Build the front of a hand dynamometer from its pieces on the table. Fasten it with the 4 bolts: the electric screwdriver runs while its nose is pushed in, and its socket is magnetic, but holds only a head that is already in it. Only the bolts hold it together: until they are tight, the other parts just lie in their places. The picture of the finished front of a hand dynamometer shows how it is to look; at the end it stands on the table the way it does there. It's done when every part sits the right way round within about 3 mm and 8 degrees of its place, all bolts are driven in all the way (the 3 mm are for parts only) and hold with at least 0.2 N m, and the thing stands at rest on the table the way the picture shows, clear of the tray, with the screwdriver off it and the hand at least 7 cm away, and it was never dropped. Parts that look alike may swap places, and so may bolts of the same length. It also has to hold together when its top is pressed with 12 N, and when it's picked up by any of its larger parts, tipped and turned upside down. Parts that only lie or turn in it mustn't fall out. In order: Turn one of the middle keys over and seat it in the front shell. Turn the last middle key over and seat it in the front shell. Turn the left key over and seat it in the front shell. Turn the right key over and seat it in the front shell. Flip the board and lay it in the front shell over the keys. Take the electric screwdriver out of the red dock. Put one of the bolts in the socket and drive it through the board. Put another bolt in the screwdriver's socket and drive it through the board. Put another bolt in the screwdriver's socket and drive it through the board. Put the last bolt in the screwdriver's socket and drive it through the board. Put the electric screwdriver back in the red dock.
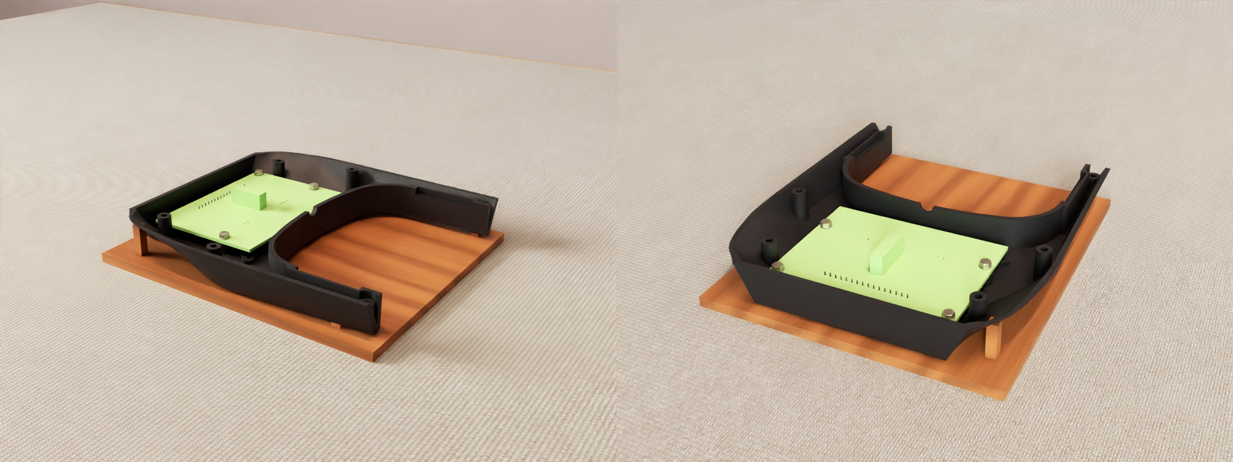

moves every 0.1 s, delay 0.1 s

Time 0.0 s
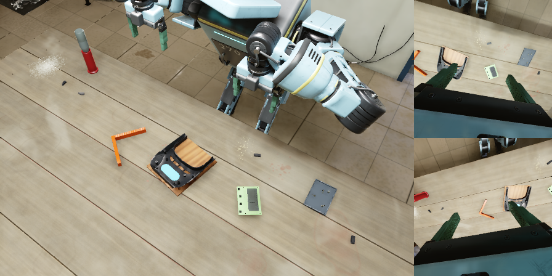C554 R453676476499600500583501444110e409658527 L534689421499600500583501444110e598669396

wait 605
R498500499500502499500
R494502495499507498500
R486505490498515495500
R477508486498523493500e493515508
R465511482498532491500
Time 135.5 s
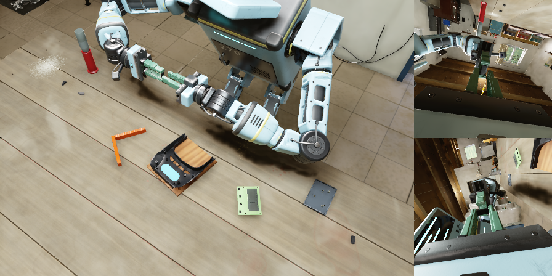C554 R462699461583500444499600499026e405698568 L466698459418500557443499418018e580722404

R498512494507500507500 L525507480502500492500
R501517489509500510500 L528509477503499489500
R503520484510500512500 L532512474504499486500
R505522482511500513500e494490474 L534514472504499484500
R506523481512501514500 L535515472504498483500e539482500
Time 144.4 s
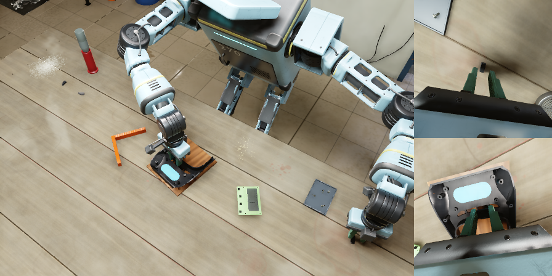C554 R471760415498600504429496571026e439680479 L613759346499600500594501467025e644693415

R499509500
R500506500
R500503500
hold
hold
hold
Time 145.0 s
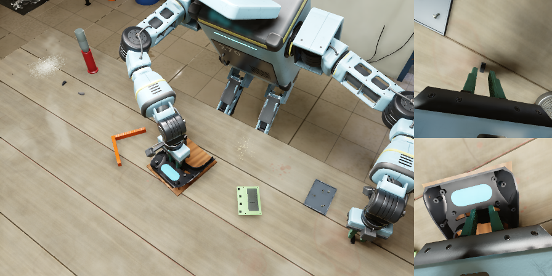C554 R470762415498600505429495570025e440682478 L613759346499600500594501467025e644693415

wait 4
R500501500
R500500500
hold
hold
R500501501
hold
R501500501
hold
R501501501
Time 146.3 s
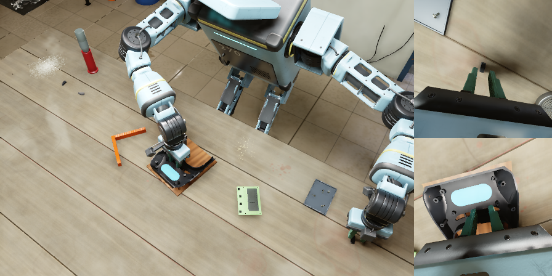C554 R470762415498600505429495570026e440682478 L613759346499600500594501467025e644693415

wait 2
R501500500
hold
R501500499
hold
R501501498
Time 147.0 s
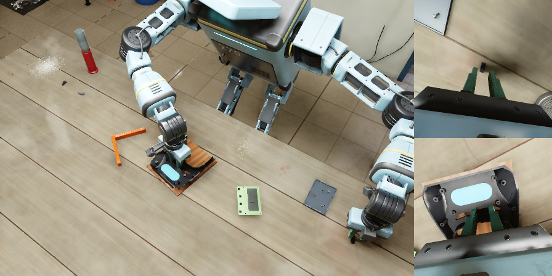C554 R471762415498600505429495570026e440682478 L613759346499600500594501467025e644693415

hold
R500500499
hold
R500500499500501500500
hold
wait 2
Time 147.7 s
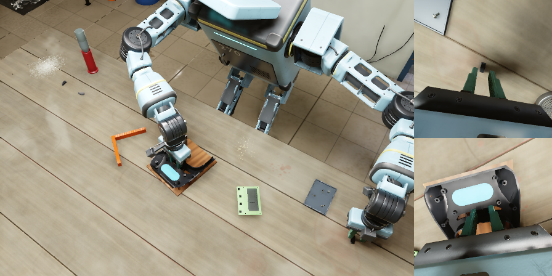C554 R471762415498600505430495571026e440682478 L613759346499600500594501467025e644693415

Re494520504
hold
hold
hold
hold
hold
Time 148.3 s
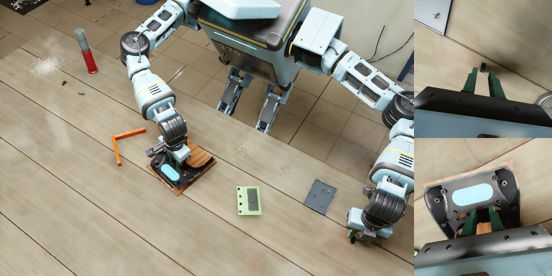C554 R471762415498600505430495571026e439687479 L613759346499600500594501467025e644693415

hold
R499500501499500501500
R498501501498500501500
R498501501498500501500
R499500501
hold
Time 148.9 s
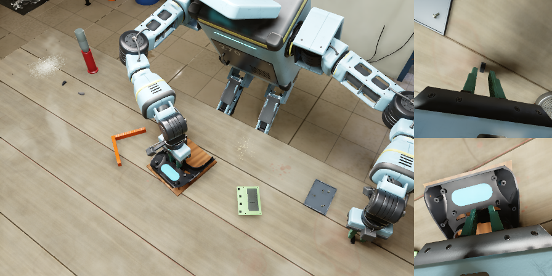C554 R471762415497600502430496571026e438687479 L613759346499600500594501467025e644693415

hold
R501501500
hold
R501500501
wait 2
R500501500
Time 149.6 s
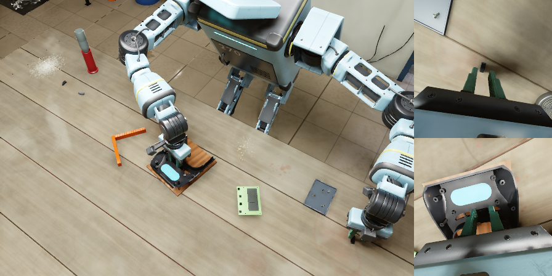C554 R471762416496600502430496571026e438686480 L613759346499600500594501467025e644693415

hold
R501500499
hold
R501501498
hold
R500500498
hold
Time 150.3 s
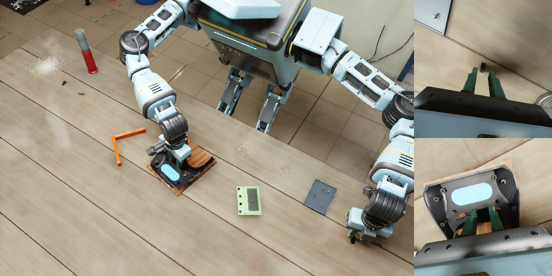C554 R471762415496600503430496571025e438687479 L613759346499600500594501467025e644693415

hold
hold
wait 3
Re497521503
hold
hold
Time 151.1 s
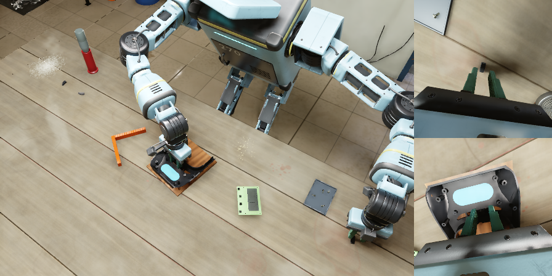C554 R471762415496600503430496571026e438690480 L613759346499600500594501467025e644693415

hold
hold
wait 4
R500501501
R499501502
R498501502500500501500
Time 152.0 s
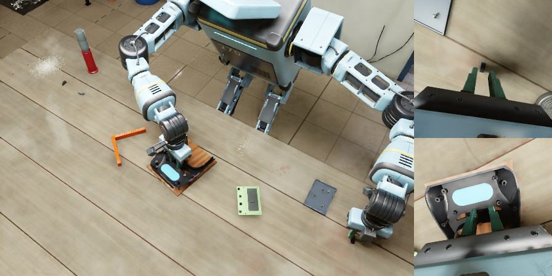C554 R471762415496600502430496571026e437692480 L613759346499600500594501467025e644693415

hold
R499500501
hold
hold
R500501500
hold
R501500500
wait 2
R501501500
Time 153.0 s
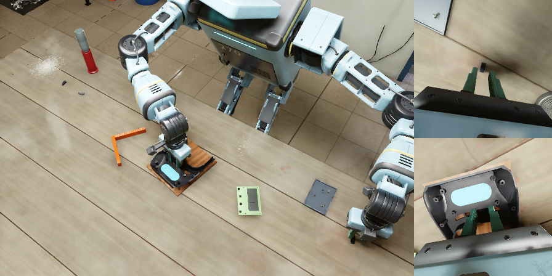C554 R471762415495600502430495571025e437692480 L613759346499600500594501467025e644693415

hold
R501500499
R501500498
hold
R501501499
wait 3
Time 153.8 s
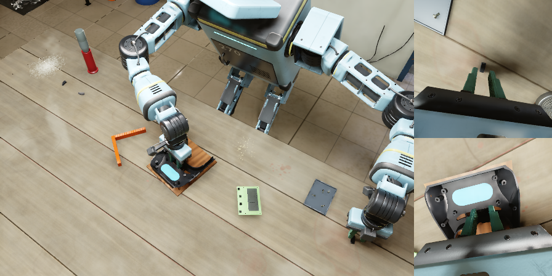C554 R471762415495600502430495571025e438692480 L613759346499600500594501467025e644693415

R500500499
hold
hold
Re498517503
hold
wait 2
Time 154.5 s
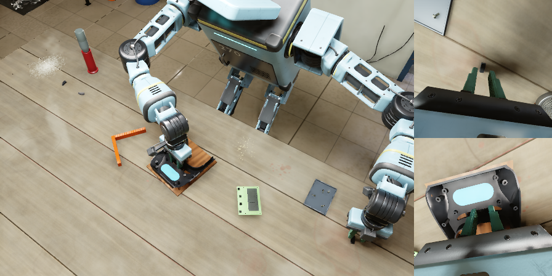C554 R471762415496600502430495571026e437696480 L613759346499600500594501467025e644694415

hold
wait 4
R499500501
R498500502
R499501502
hold
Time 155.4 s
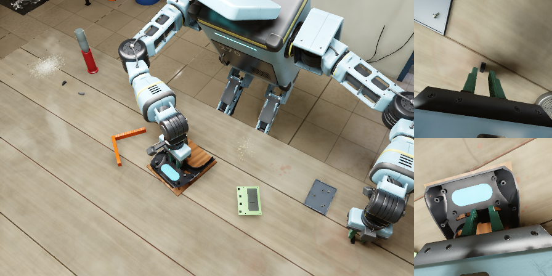C554 R471762415496600502430495571026e437696481 L613759346499600500594501467025e644694415

R500500501
hold
R500501501
hold
hold
R501500500
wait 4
R501501499
R501500498
hold
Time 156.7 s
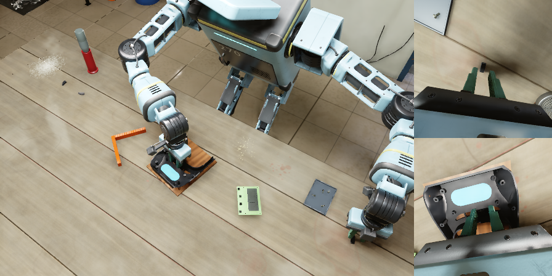C554 R471762415495600503430495571025e437696481 L613759346499600500594501467025e644694415

R501501498
hold
hold
R500500500
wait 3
Re501514503
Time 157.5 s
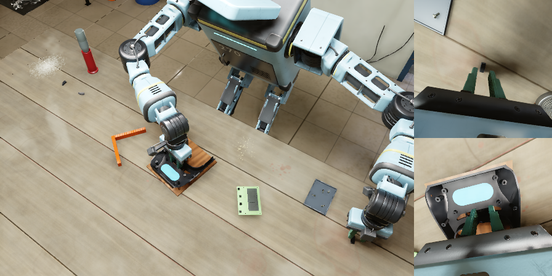C554 R471762415495600502430495571026e437696480 L613759346499600500594501467025e644694415

hold
R499501500
hold
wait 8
R499500501
R498500502
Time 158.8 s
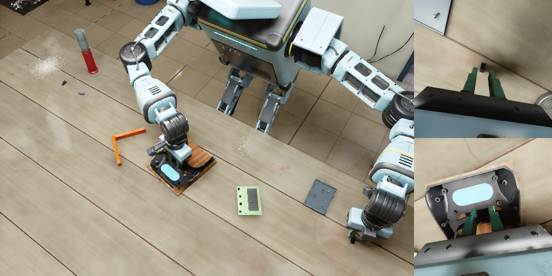C554 R471762415495600502430495571026e438699481 L613759346499600500594501467025e644693415

hold
R500501501
hold
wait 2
R501500501
hold
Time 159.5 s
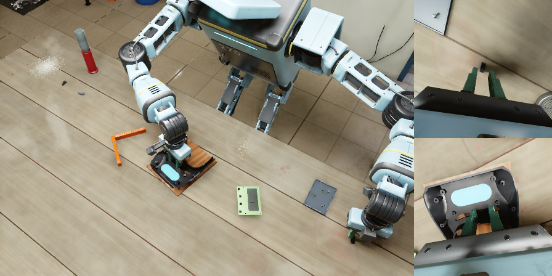C554 R470762415495600502430495571026e437699482 L613759346499600500594501467025e644693415

R501501501
hold
R501500500
hold
R501500499
R500500498
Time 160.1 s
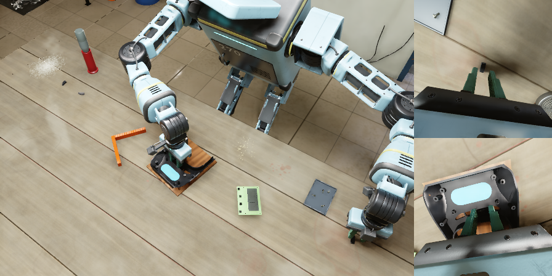C554 R471762416495600502430495571026e437700482 L613759346499600500594501467025e644693415

hold
R500501498
hold
R500500499
hold
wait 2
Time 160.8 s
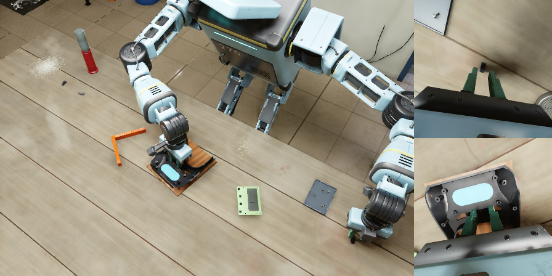C554 R471762415495600502430495571026e438699481 L613759346499600500594501467025e644693415

hold
hold
Re500510502
hold
hold
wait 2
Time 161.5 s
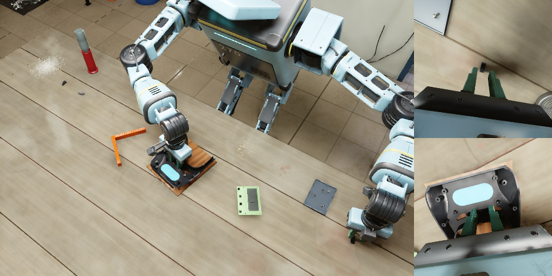C554 R471762415495600502430495571026e438702482 L613759346499600500594501467025e644694415

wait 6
R499500501
R498500502
R499501502
hold
hold
R501500501500500499500
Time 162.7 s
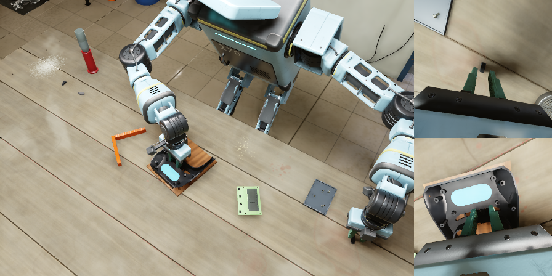C554 R470762415495600502430495571026e437702482 L613759346499600500594501467025e644694415

hold
R500501500500500500500
R500501500
R500500500
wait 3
R500501499
R501501498
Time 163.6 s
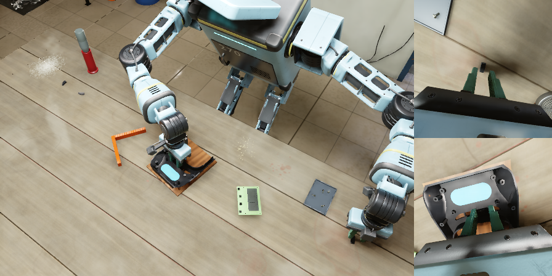C554 R471762416496600502430496571026e437702482 L613759346499600500594501467025e644694415

hold
R501500498
hold
hold
R500500499
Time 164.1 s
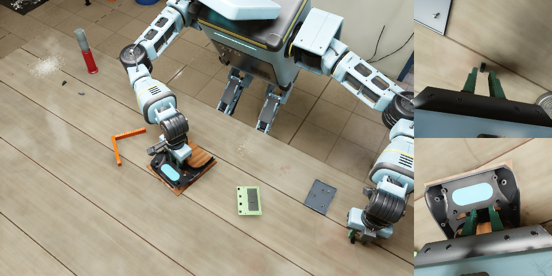C554 R471762415496600502430496571026e437702482 L613759346499600500594501467025e644694415

hold
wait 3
Re501507502
hold
hold
hold
